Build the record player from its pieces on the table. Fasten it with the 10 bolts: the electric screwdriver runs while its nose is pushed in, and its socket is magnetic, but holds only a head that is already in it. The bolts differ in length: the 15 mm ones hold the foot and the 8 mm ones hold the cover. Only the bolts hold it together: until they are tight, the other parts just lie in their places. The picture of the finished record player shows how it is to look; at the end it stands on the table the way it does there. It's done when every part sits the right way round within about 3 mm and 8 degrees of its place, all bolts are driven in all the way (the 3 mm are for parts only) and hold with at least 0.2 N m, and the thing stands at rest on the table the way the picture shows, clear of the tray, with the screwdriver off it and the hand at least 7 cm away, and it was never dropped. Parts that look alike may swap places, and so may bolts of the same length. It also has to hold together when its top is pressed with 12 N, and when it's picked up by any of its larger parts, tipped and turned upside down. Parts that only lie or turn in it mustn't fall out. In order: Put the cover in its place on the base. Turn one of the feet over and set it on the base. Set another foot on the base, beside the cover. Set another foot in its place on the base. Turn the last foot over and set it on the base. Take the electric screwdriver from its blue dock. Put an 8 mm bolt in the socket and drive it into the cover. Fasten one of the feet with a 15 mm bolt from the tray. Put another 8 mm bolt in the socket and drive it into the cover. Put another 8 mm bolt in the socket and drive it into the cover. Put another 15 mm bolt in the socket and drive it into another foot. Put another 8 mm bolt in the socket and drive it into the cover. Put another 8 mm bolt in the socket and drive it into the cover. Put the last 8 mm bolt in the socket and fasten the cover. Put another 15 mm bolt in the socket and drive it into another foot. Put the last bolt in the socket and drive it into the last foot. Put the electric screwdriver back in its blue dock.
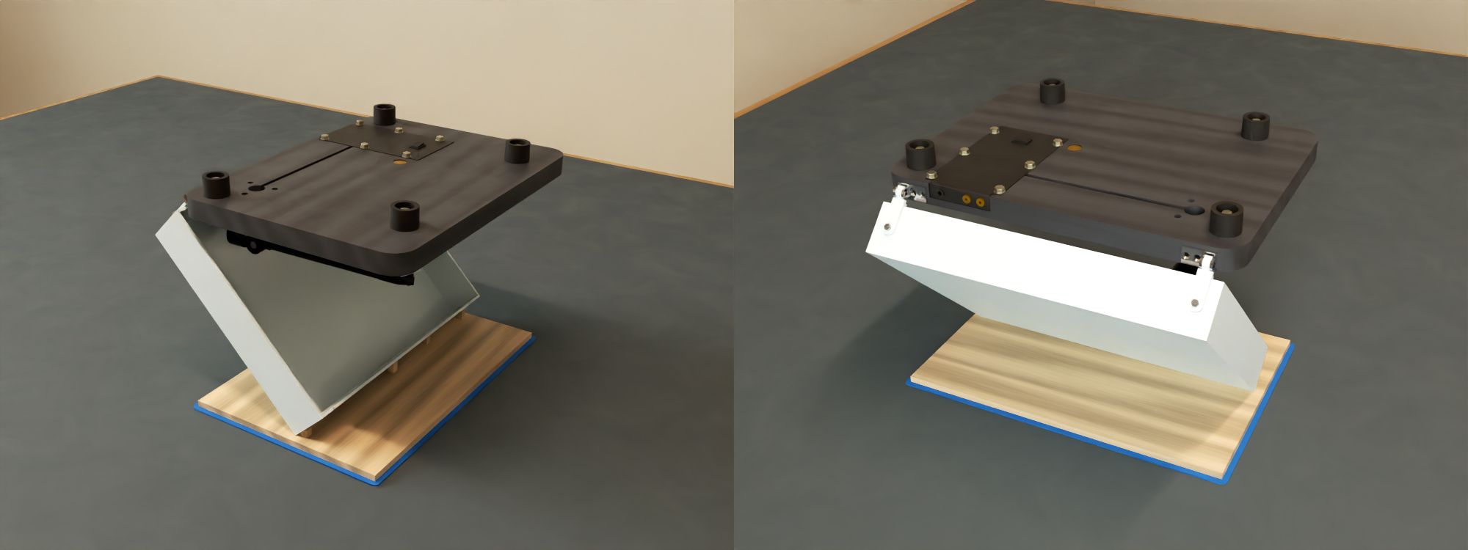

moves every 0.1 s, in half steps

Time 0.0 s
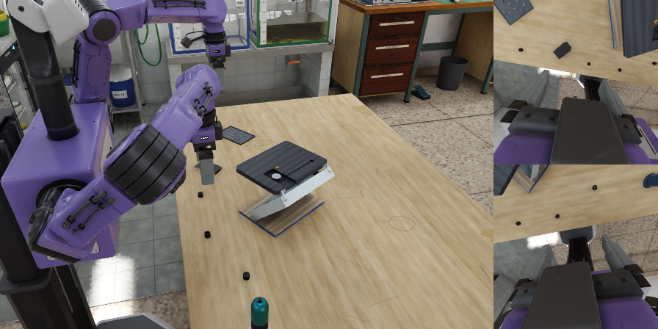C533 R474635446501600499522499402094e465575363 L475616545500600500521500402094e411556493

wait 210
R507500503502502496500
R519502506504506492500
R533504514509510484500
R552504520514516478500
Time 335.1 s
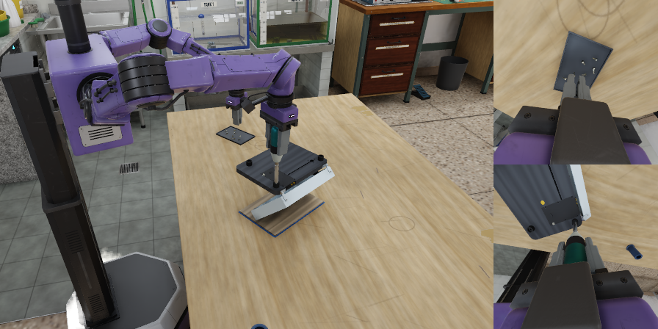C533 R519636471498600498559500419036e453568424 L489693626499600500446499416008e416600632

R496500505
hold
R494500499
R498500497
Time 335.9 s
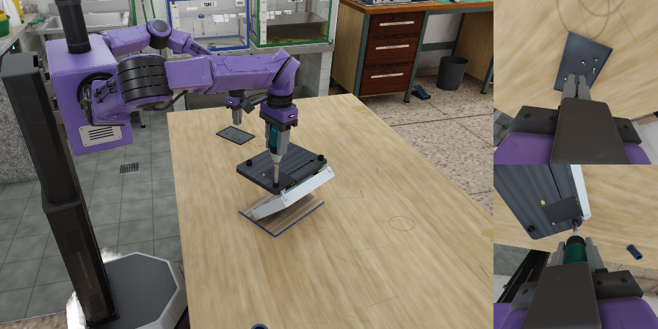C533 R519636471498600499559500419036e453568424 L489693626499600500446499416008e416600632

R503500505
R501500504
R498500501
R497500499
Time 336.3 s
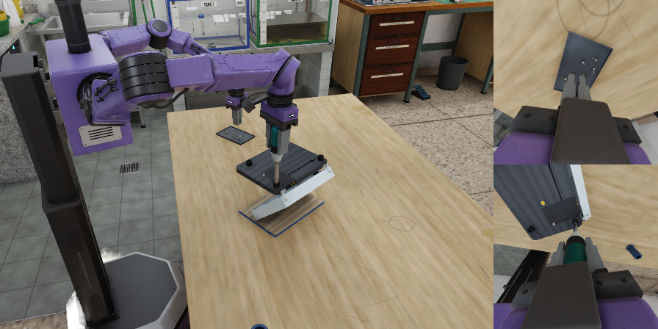C533 R520636471498600498559499419036e453568425 L489693626499600500446499416008e416600632

hold
hold
hold
hold
hold
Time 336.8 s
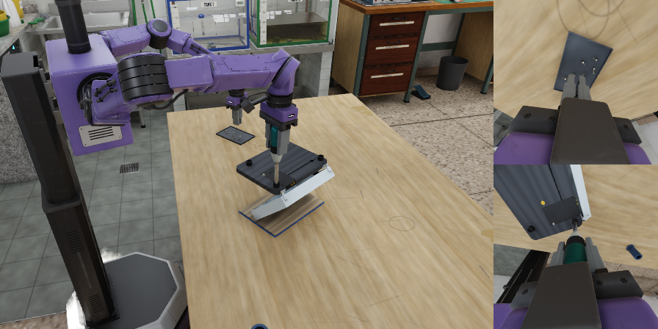C533 R519636471499600498559499419036e453568424 L489693626499600500446499416008e416600632

Re469344650
hold
hold
hold
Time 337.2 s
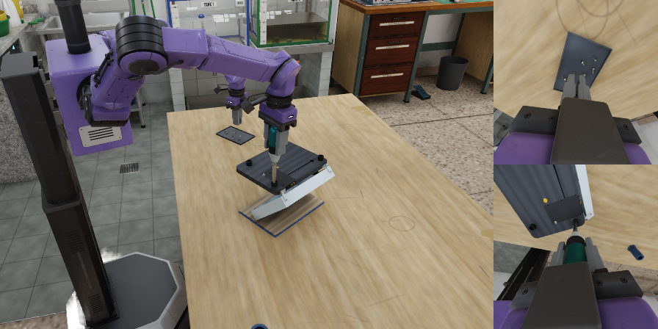C533 R518636472497600499560501420036e450552438 L489693626499600500446499416008e416600632

hold
hold
hold
hold
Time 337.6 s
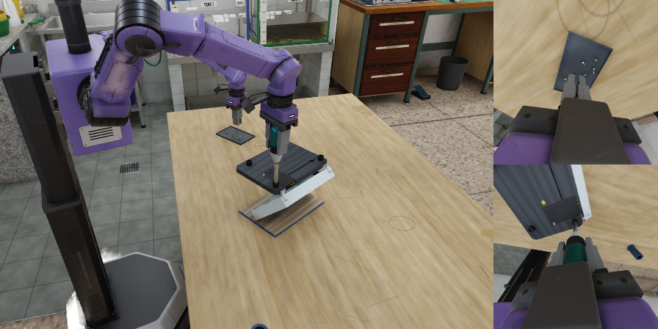C533 R519636471498600499559500419036e449548443 L489693626499600500446499416008e416600632

hold
R498500501
R499500498
hold
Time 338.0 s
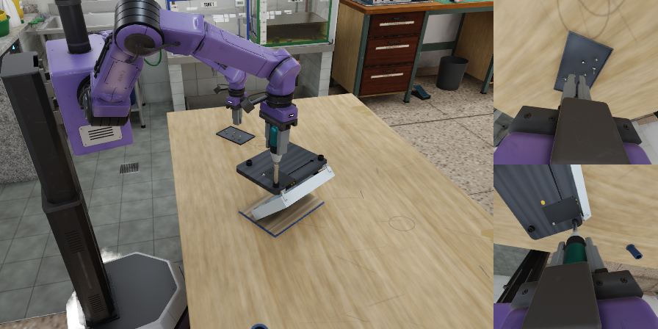C533 R519636471498600498559499419036e449548443 L489693626499600500446499416008e416600632

R501500497
R500500500
R502500503
R501500504
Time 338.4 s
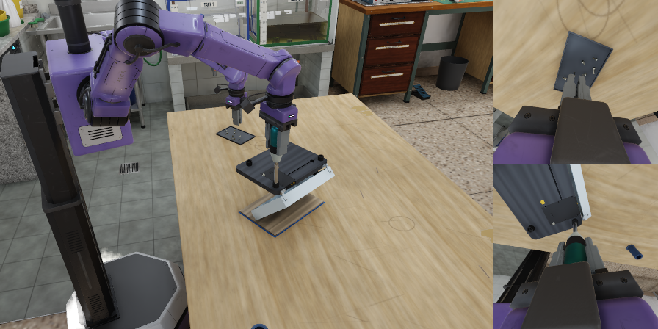C533 R519636471498600498559500419036e449548443 L489693626499600500446499416008e416600632

hold
R497500502
R496500501
R496500498
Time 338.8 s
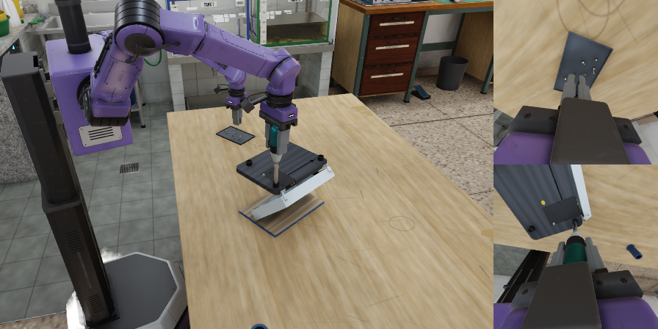C533 R519636471499600498559499419036e449548443 L489693626499600500446499416008e416600632

R498500497
R501500494
R505500497
R504500499
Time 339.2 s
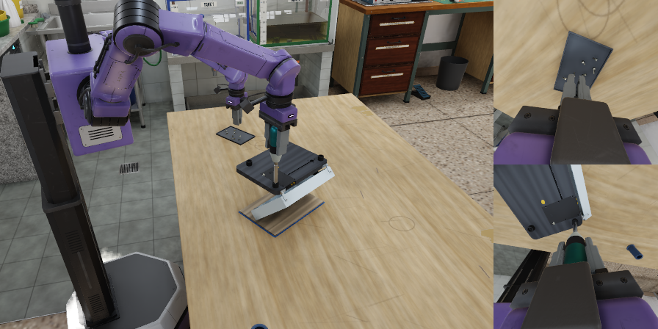C533 R519636471498600499559500419036e448548443 L489693626499600500446499416008e416600632

R505500504
R502502506
R497500507
R495500503
